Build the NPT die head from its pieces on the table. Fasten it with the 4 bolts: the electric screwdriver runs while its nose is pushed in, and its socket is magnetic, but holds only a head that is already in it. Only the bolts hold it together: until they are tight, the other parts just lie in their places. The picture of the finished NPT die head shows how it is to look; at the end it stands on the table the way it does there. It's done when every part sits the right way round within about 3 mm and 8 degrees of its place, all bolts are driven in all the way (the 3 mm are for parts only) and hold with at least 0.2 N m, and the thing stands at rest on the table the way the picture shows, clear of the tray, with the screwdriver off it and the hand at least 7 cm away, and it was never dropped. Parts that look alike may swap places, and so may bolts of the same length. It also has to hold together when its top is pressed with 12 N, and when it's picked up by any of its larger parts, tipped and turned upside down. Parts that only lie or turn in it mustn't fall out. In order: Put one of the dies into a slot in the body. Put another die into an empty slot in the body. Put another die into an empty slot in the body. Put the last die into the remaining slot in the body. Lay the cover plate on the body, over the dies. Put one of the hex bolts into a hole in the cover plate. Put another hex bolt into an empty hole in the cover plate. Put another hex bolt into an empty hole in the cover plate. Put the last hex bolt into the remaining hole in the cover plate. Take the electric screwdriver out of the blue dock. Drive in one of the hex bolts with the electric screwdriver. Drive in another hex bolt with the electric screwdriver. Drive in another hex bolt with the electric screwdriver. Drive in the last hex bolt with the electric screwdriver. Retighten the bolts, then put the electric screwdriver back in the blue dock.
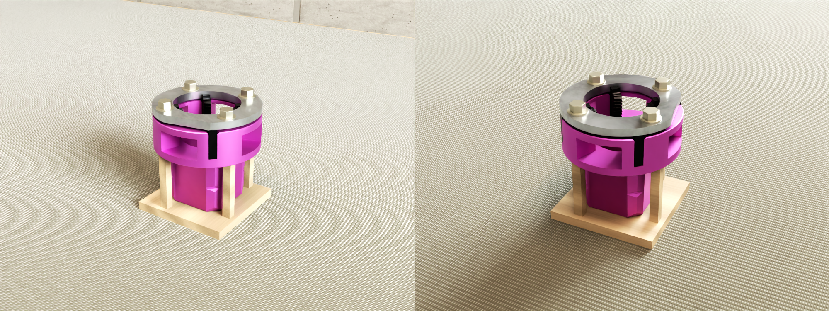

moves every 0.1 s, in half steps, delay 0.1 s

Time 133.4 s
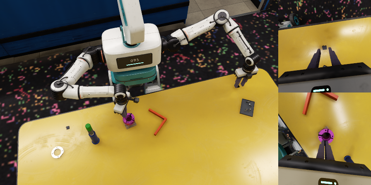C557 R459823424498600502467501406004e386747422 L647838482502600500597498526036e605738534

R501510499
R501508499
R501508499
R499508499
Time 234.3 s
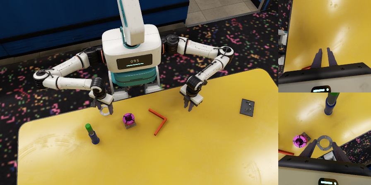C557 R436814428501600501408500539071e359749441 L559823434500600498569499428022e608765486

R598504482500474497500 L593504515499464499500
R595508474500474497500 L593504515499466499500e511490567
R588512470500476497500 L593506515501466499500
R572518472499482499500 L591508516501464499500
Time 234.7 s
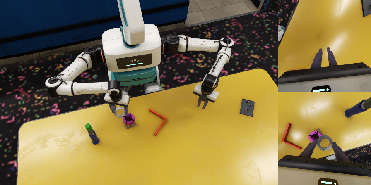C557 R457815424501600502402501519071e379745426 L579824437501600498586499450022e612764502

R550522481499488499500 L593508515500464500500
R532520489499492499500 L594504513499464499500
R514520494 L594502513500466497500
R501518496500498500500 L594504513501466499500
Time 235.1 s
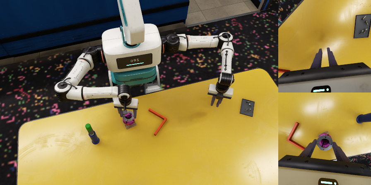C557 R467820420501600501401501511071e391747420 L600826440501600499597499476022e612763513

R497512500 L597504516500464500500
R499506501 L596506517499464499500
R500502500 L595506515500466497500
L594504510500466497500
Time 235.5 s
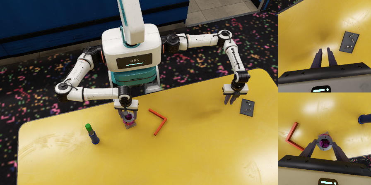C557 R467822420501600501401501510071e391748420 L621827443501600499600499503022e612763517

R500500500 L595504512501464499500
L597504513499466499500
L594504513499468499500
L584508509500470497500
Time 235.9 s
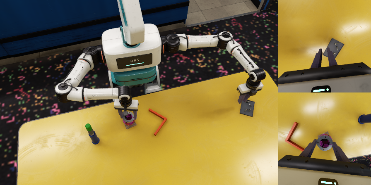C557 R467823420501600501401501510071e391748420 L643828446501600499596499529022e612763514

L565518506500476497500
L548528504500482497500
L528532502500490497500
L511530500500496497500
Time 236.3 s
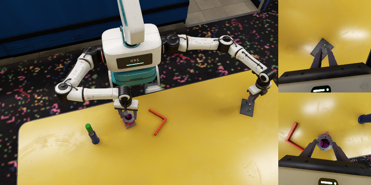C557 R467822420501600501401501510071e391748420 L656832448501600500589499545022e612765508

L501524499
L499516499
L500508500500500500500
hold
